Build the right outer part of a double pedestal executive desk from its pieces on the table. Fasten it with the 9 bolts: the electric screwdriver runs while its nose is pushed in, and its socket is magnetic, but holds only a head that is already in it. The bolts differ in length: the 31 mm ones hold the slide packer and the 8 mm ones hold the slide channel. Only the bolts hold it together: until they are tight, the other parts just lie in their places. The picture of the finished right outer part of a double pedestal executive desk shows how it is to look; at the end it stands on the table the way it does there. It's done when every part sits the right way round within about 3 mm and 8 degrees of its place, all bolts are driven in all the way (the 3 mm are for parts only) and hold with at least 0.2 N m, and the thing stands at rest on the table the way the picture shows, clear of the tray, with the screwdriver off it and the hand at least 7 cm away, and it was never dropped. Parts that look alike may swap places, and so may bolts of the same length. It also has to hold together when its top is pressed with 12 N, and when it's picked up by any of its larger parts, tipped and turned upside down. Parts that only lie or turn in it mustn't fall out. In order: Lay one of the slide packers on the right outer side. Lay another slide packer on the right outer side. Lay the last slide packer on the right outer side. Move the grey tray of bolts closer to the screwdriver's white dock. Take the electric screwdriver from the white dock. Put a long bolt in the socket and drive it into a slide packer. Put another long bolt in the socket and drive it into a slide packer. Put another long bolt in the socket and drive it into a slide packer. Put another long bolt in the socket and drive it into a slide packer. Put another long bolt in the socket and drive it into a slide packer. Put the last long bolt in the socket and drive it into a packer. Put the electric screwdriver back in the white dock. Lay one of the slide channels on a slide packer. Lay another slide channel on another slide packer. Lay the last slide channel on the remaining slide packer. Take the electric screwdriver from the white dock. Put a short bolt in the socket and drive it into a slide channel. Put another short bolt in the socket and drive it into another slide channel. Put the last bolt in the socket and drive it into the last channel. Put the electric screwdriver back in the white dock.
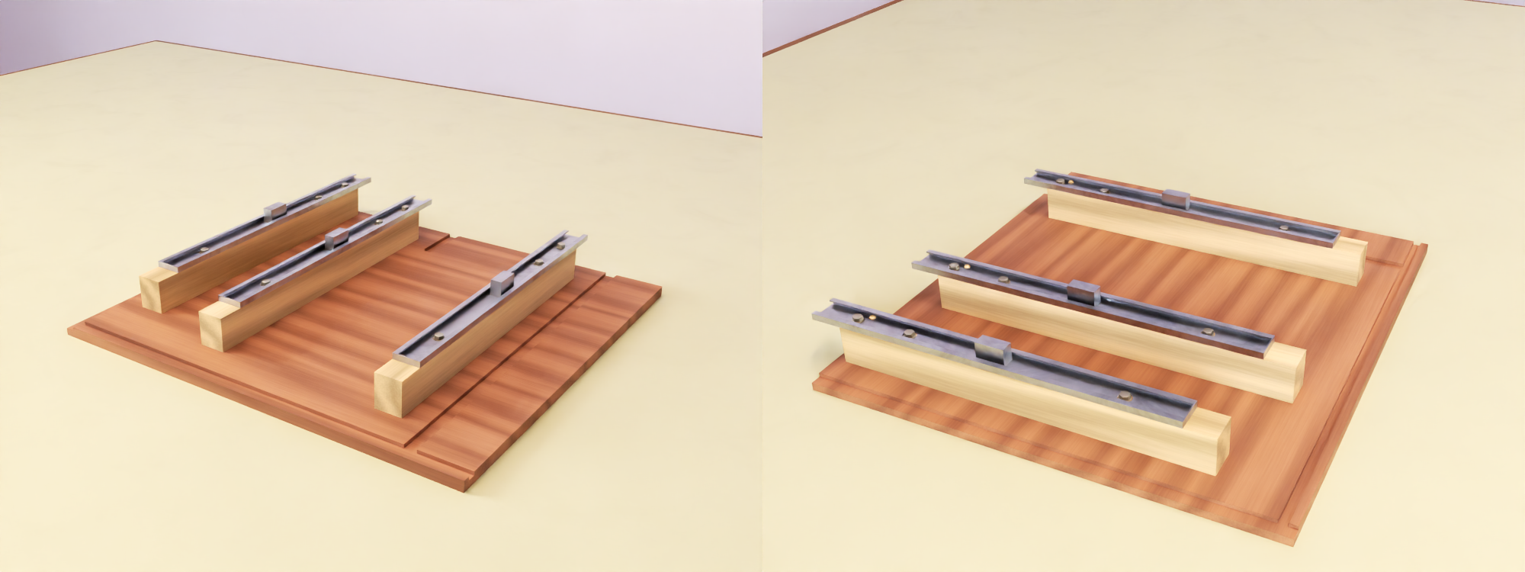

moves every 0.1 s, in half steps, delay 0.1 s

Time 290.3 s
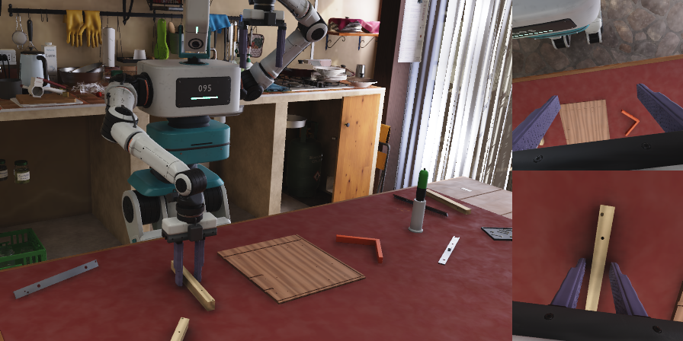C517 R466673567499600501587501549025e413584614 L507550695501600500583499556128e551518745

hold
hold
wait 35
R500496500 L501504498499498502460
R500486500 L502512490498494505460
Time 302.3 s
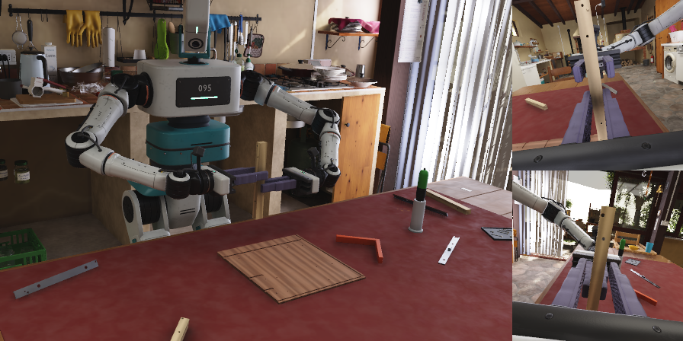C517 R511618633583500556556500417038e385603619 L509629632417500445445501583018e569600738

R448500465
R459504475498498504500 L501498498502500496500
R474506486497498507500e484480497 L502498496506500492500
R478508490494500508500 L502496495510500487500
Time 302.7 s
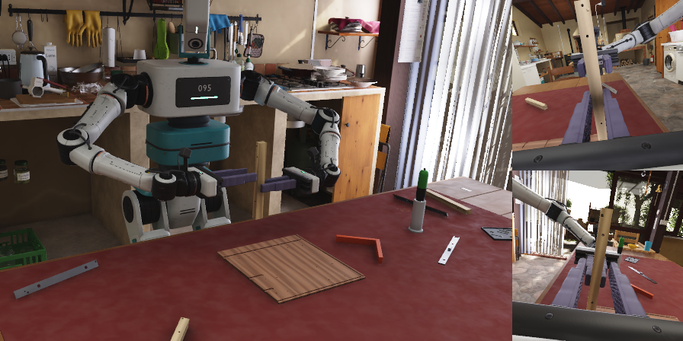C517 R502618627583502556556500417038e379600619 L509629631417503445445501583018e569598738

R474512490492500512500 L503496493513500482500
R469516490491500516500 L505498489516500474500
R468520492487500518500 L506500487520500472500
R469520495485500519500 L508500488520500470500e505422474
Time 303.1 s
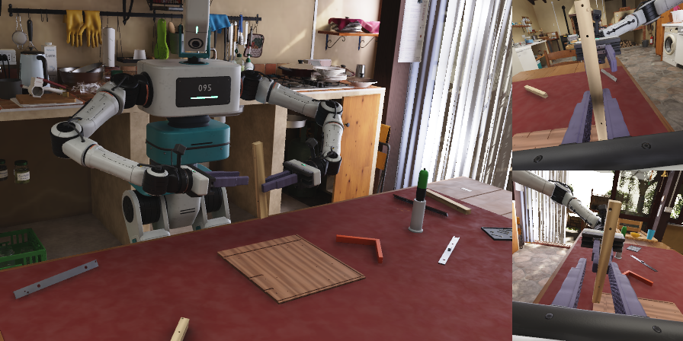C517 R496621625582513556556500417038e373595619 L510628629419522446445501583018e572587736

R468520492486500522500 L508502488520502470500
R468522492486500522500 L508506488520502470500
R468522492486498522500 L509512489520500470500
R467518491486498522500 L510514492519500469500
